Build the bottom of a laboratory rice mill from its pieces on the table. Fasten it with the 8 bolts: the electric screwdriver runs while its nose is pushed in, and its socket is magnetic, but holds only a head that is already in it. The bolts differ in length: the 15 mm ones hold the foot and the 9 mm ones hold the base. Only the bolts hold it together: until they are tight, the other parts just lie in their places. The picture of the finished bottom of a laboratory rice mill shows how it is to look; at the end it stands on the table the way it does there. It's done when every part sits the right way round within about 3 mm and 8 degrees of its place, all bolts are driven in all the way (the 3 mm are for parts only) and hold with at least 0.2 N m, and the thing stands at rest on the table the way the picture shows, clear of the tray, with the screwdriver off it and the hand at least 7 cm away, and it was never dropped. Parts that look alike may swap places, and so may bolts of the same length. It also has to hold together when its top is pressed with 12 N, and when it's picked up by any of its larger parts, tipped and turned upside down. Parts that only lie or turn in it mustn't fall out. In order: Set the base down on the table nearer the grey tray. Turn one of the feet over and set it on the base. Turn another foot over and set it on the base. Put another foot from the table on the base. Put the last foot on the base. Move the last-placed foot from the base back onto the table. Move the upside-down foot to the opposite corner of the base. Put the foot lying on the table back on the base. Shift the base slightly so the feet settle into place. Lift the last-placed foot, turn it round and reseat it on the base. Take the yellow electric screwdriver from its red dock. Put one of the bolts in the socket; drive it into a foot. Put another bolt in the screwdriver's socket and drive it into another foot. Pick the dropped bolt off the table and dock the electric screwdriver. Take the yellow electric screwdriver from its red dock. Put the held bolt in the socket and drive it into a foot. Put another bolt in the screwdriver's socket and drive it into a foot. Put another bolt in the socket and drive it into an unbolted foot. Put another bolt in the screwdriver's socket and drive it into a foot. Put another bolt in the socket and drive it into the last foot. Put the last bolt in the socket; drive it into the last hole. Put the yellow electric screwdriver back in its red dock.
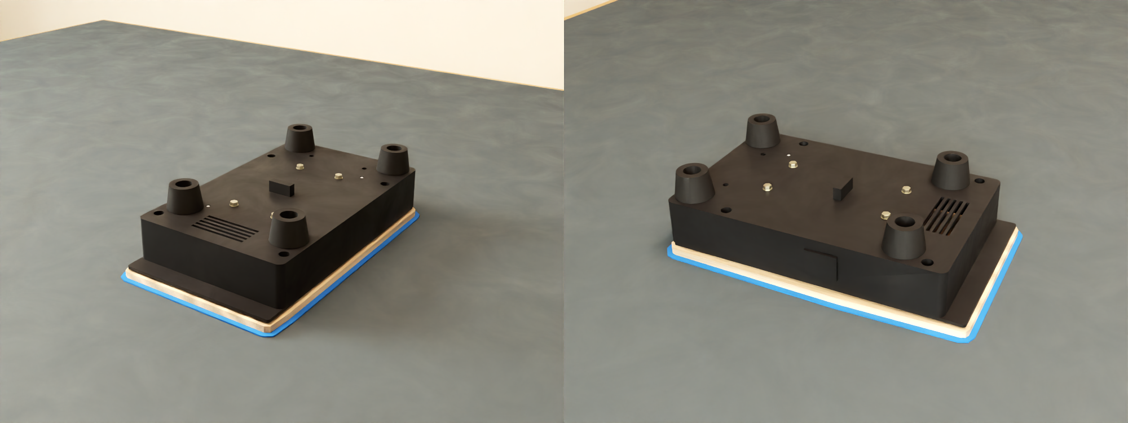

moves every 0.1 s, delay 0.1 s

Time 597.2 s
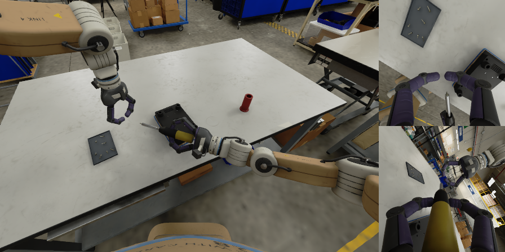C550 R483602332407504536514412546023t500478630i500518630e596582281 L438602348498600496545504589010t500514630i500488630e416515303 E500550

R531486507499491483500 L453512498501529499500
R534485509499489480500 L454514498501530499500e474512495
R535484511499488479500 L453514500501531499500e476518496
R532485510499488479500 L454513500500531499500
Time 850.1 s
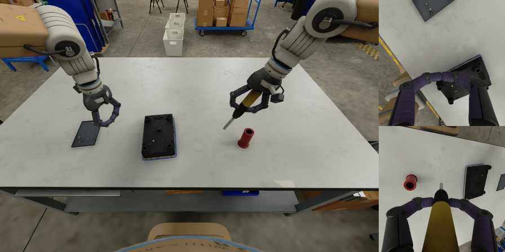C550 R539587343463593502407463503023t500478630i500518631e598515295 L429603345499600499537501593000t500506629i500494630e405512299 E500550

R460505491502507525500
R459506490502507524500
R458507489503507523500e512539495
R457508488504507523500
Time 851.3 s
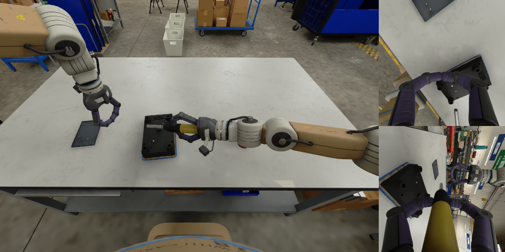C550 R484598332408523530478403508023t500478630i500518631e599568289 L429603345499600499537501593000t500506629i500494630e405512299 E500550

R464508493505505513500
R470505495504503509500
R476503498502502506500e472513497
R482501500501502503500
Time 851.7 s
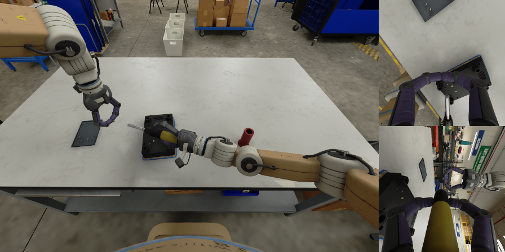C550 R469602331407504537496400502023t500478630i500518631e584583285 L429603345499600499537501593000t500506629i500494630e406512299 E500550

R488500501
R493499502
R496498501
R498498500
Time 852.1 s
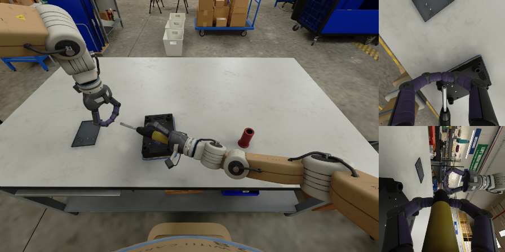C550 R463602332408501538499400501023t500478630i500518631e578585285 L429602345499600499537501593000t500506629i500494630e406512299 E500550

hold
hold
hold
R501498499
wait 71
R501497499501499500500 L502499498
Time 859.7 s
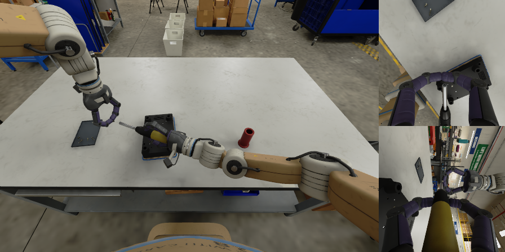C550 R462602332408501538499400501023t500478630i500518631e577585285 L429602345499600499537501593000t500506629i500494630e406512299 E500550

R501496500502499499500 L503499497
R502496500503499499500 L504498497
R502496499 L503498497
R502495500502500499500
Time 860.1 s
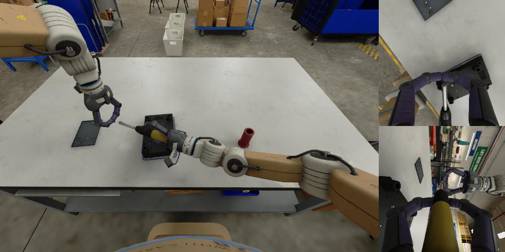C550 R462601332407501537498400498023t500478630i500518631e577584286 L430603344499600499537501593000t500506629i500494630e406512299 E500550

R501495500502500499500 L502499498
hold
hold
hold
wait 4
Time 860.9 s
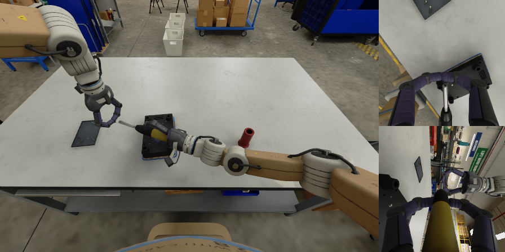C550 R462601333407501537497400496023t500478630i500518631e578584286 L430603344499600499537501593000t500506629i500494630e406512299 E500550

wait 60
L502498498
L503498498
L505497499501500499500
L507497499
L507498499501500500500
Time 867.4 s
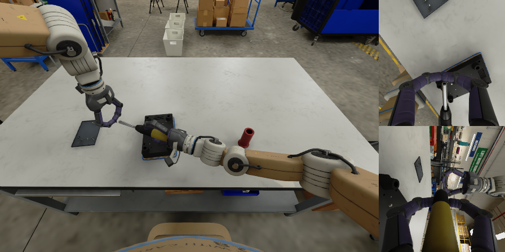C550 R462601333407501537497400496023t500478630i500518631e577584286 L432602344500600500537500593000t500506629i500494630e406512299 E500550

L507498499501500500500
L505498498
L504498498501500500500
L503499498
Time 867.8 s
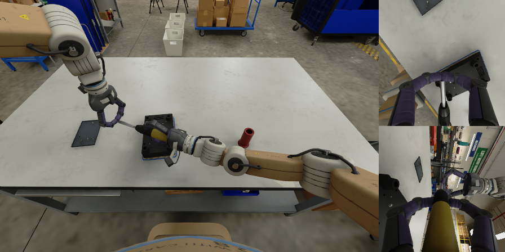C550 R462601333407501537497400496023t500478630i500518631e577584286 L434602344500600501537499593000t500506629i500494630e407511299 E500550

L503499498
hold
L502498498
hold
hold
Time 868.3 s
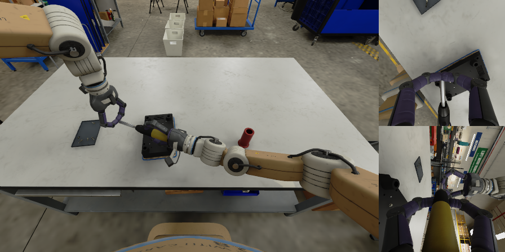C550 R462601333407501537497400496023t500478630i500518630e578584286 L435602344500600501537499593000t500506629i500494630e407511299 E500550

L501498498
hold
L500498498
L498499499
L496499500
L494499501
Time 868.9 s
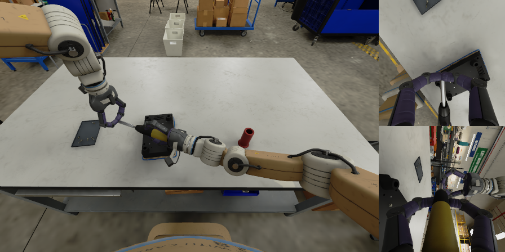C550 R462601333407501537497400496023t500478630i500518631e577584286 L434602344500600501537499593000t500506629i500494630e406511299 E500550

L493499500
L492499499
L493499499
L495499498
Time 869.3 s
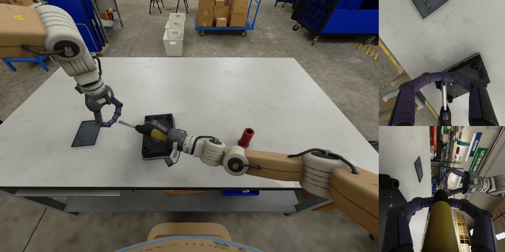C550 R462601333407501537497400496023t500478630i500518631e578584286 L431602344500600501537499593000t500506629i500494630e405512298 E500550

hold
hold
L501498499
hold
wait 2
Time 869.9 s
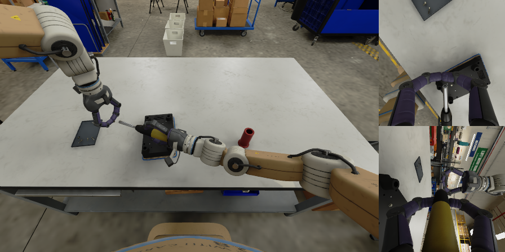C550 R462601333407501537497400496023t500478630i500518631e578584286 L430603344500600501537499593000t500506629i500494630e404512298 E500550

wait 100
L502499498
L504498498
L506498499
L508498499
L508498498
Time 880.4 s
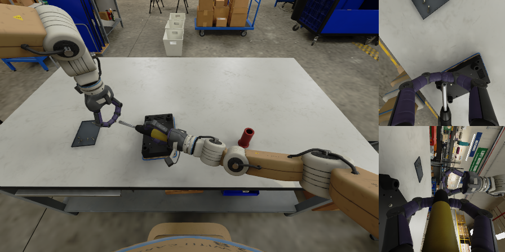C550 R462601333407501537497400496023t500478630i500518631e578584286 L431603344500600501537499593000t500506629i500494630e405512298 E500550

L507498498
L506498498
L505498498
L503498497
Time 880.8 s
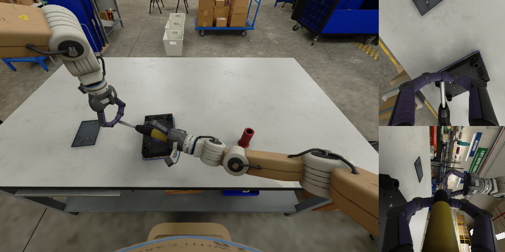C550 R462601333407501537497400496023t500478630i500518631e578584286 L434602344500600501537499593000t500506629i500494630e406512299 E500550

L503498497
hold
L502498498
hold
L502498498
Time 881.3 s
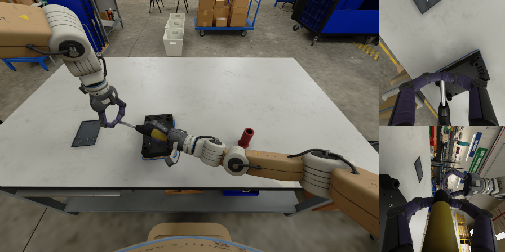C550 R462601333407501537497400496023t500478630i500518630e578584286 L435602344500600501537499593000t500506629i500494630e406512299 E500550

hold
L501498499
L499498500
L497499500
L495499500
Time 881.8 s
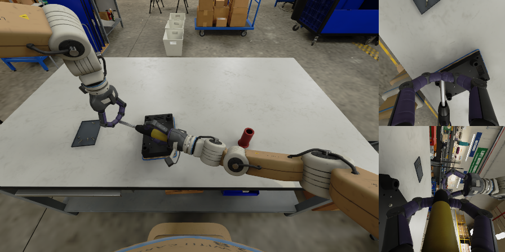C550 R462601333407501537497400496023t500478630i500518631e578584286 L434602344500600501537499593000t500506629i500494630e407512299 E500550

L494499501
L493499501
L492499500
L493499498
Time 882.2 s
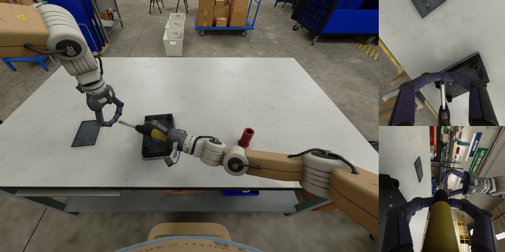C550 R462601333407501537497400496023t500478630i500518631e577584286 L431602345500600501537499593000t500506629i500494630e405512299 E500550

L496498497
hold
hold
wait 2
L500499498
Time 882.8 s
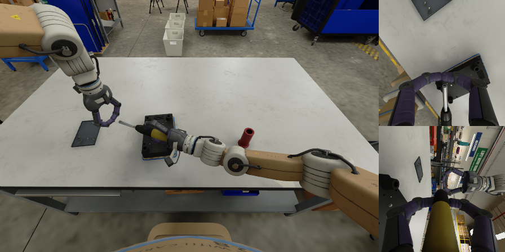C550 R462601333407501537497400496023t500478630i500518631e578584286 L430602345500600501537499593000t500506629i500494630e404512298 E500550

hold
hold
hold
L501498499
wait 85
L502499498i500503499
L503498498
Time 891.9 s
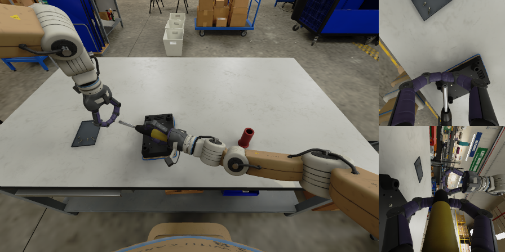C550 R462601333407501537497400496023t500478630i500518631e578584286 L430602345500600501537499593000t500506629i500494630e404512298 E500550

L505498498499500500500
L507498498498500501500
L508499497498500501500
L508498497
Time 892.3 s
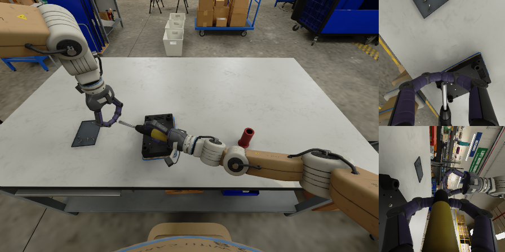C550 R462601333407501537497400496023t500478630i500518631e578584286 L432602344500600499537501593000t500506629i500494630e406512299 E500550

L507498498499500500500
L506498498
L504499498499500501500
L503499498
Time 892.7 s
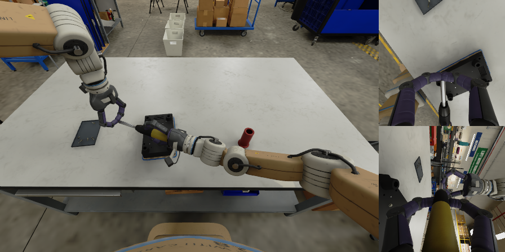C550 R462601333407501537497400496023t500478630i500518631e577584286 L434602344499600498537502593000t500506629i500494630e408512300 E500550

L503498498t500497498
L503498497i500502499
hold
L501499498
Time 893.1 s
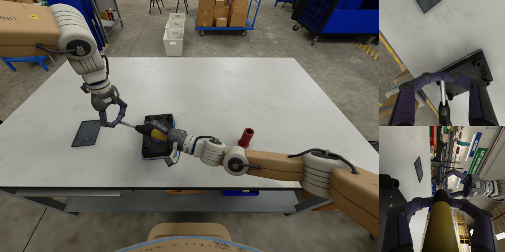C550 R462601333407501537497400496023t500478630i500518630e578584286 L435602343499600497537503593000t500506629i500494630e409512300 E500550

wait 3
L500498499
L497499500
L495499501
L493499501
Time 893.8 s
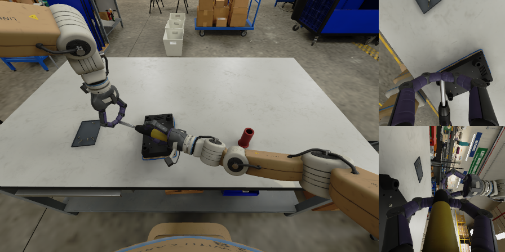C550 R462601333407501537497400496023t500478630i500518631e577584286 L434602344499600497537503593000t500506629i500494630e409512300 E500550

L491498501
L492498500t500499499i500504498
L494498498t500499500
L497499497
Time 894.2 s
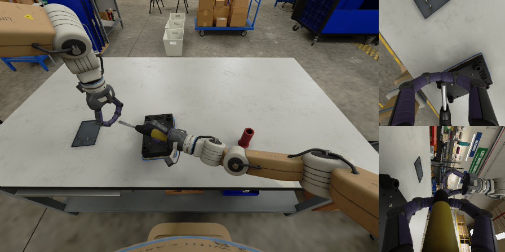C550 R462601333407501537497400496023t500478630i500518631e578584286 L431602345499600497537503593000t500505629i500494630e408512300 E500550

hold
hold
hold
hold
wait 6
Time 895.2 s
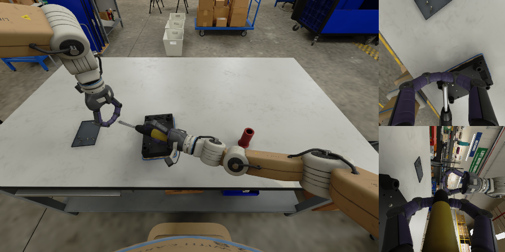C550 R462601333407501537497400496023t500478630i500518631e578584286 L430602344499600497537503593000t500505629i500494630e407512299 E500550

hold
hold
hold
hold
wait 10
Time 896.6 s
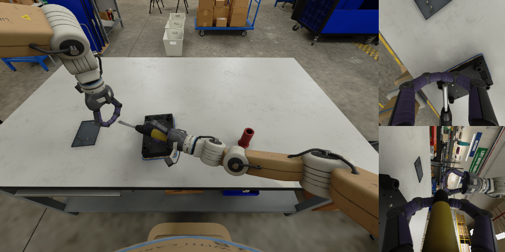C550 R462601333407501537497400496023t500478630i500518631e578584286 L430602344499600497537503593000t500505629i500494630e407512299 E500550

hold
hold
hold
hold
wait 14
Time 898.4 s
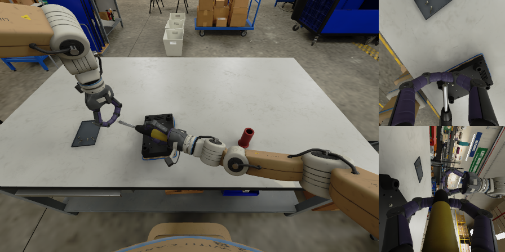C550 R462601333407501537497400496023t500478630i500518631e578584286 L430602344499600497537503593000t500505629i500494630e407512299 E500550

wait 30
L500498499i500503498
L497498500t500502500i500500499
L494496502t500507501i500495500
R502498498 L490492504500498500500t500509501i500492500
R505497498500499499500 L487489504500495500500t500508501i500492501
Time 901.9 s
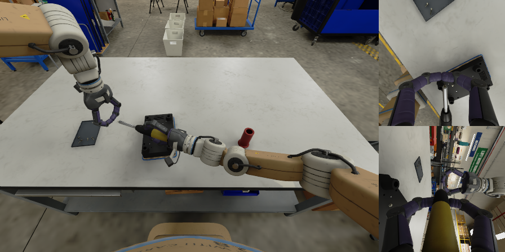C550 R462601333407501537497400496023t500478630i500518631e577584286 L429602345499600497537503593000t500506629i500494630e407512299 E500550

R512496499499499497500 L486491501501487500500
R519493500498498494500 L487496496501478500500t500503500i500496500
R527491501496497490500 L488503491500471500500
R535488504495496486500e534463515 L488508488500465500500t500502500i500498500
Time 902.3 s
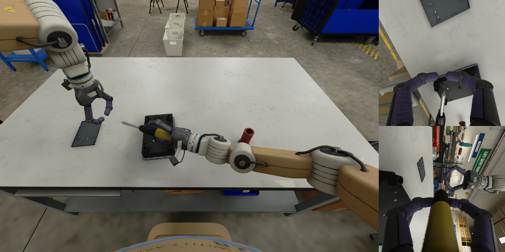C550 R467600332407506536492400498023t500478630i500518631e583581287 L423599346500600498518502598013t500515630i500486631e403512298 E500550

R541485506494495483500 L488510487500462500500
R543484506494494481500 L488510486500462500500
R543485507494494480500 L488509486500462500500
R542486507494494479500e516445511 L489508486500463501500
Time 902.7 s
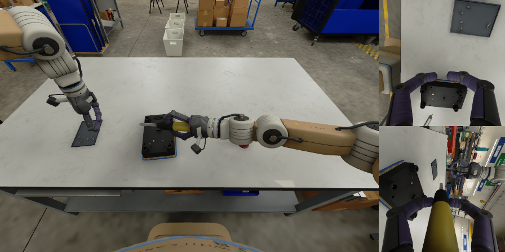C550 R483595334409531528469405505023t500478630i500518631e598563293 L417604341501600498465502594017t500517630i500484630e394516295 E500550

R542485508494493477500 L489509486500462501500
R542485508494493476500 L488509486500462500500e488504493
R541486509495494476500 L487509487500462500500
R538488508495494476500 L488509487500463500500e489506494
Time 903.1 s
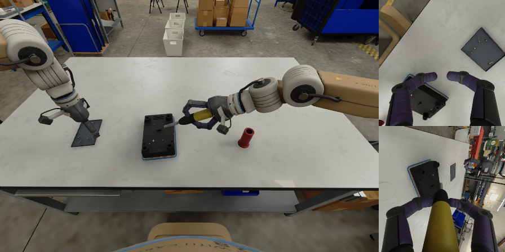C550 R501591337422560516440420508023t500478630i500518631e603540296 L412608335501600499421501561017t500517630i500484630e387520292 E500550

R537489507496494475500 L489510487500463500500
R536491506497493475500 L491508488500468500500
R534494505497493475500 L493505491500477500500
R533494505498494475500 L496502494500486500500
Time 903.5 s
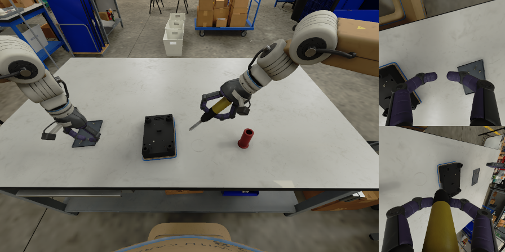C550 R518589340446584506416446505023t500478630i500518631e596523298 L408614330501600500401501512017t500517630i500484630e382524289 E500550

R534496503499494475500 L499500497500493500500
R533498501500494476500
R529500500500495478500
R523501499500496481500e466486498
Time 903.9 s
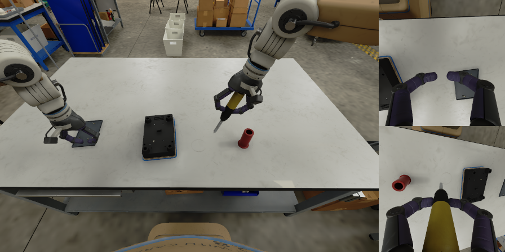C550 R532588342478598500402478498023t500478630i500518631e583511299 L406615329501600500400501499017t500517630i500484630e380525288 E500550

R516501499501497486500
R510499499501498491500
R505498499
hold
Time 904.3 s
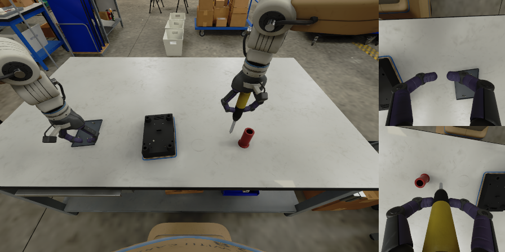C550 R540588342498600500400498493023t500478630i500518631e574506299 L406614329501600500400501499017t500517630i500484630e381525287 E500550

R502499498
hold
R501498498
Re496498500
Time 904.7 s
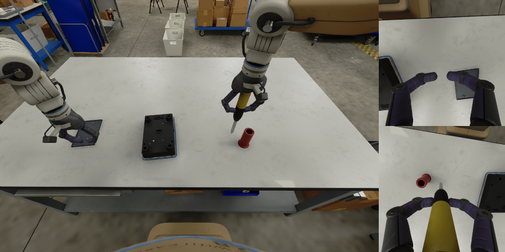C550 R540589342500600500400500493023t500478630i500518631e573506299 L406614329501600500400501499017t500517630i500484630e380525287 E500550

B500505500
B500515500
B500527500
B500538500
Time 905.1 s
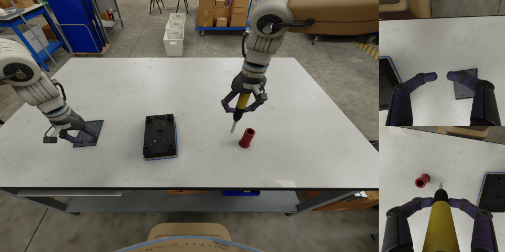C550 R540589342499600500400499493023t500478630i500518631e572506299 L406614329501600500400501499017t500517630i500484630e379525288 E500550

B500548500
B500555500
B500562500
B499566500
